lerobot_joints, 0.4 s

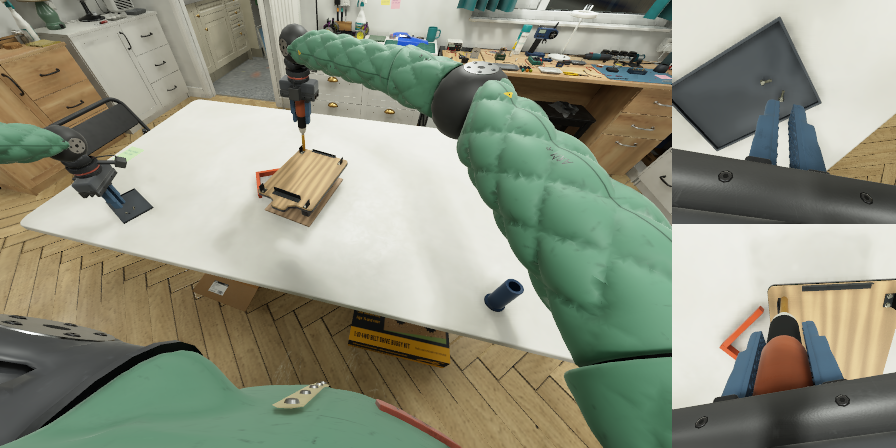R joints 93 -12 -93 49 -85 87 62, 886 332 211, 2 3 -100, -3 -100 -3, 34. L joints 13 105 -44 98 102 -59 -70, 506 833 55, -1 0 -100, -92 -39 0, 11. Torso joints 610. Camera 136 28 605, 63 15 -76, 24 -97 0
{"right_j1.pos": 93.4, "right_j2.pos": -11.7, "right_j3.pos": -93.0, "right_j4.pos": 48.6, "right_j5.pos": -85.5, "right_j6.pos": 86.8, "right_j7.pos": 61.7, "right_grip.pos": 31, "left_j1.pos": 13.2, "left_j2.pos": 105.4, "left_j3.pos": -43.6, "left_j4.pos": 98.2, "left_j5.pos": 102.4, "left_j6.pos": -58.9, "left_j7.pos": -69.6, "left_grip.pos": 10, "t1.pos": 609.6}

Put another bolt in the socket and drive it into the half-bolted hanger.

{"right_j1.pos": 93.9, "right_j2.pos": -11.4, "right_j3.pos": -92.7, "right_j4.pos": 49.0, "right_j5.pos": -85.1, "right_j6.pos": 87.1, "right_j7.pos": 63.5, "right_grip.pos": 0, "left_j1.pos": 13.2, "left_j2.pos": 105.5, "left_j3.pos": -43.6, "left_j4.pos": 98.3, "left_j5.pos": 102.4, "left_j6.pos": -58.8, "left_j7.pos": -69.6, "left_grip.pos": 10, "t1.pos": 609.3}
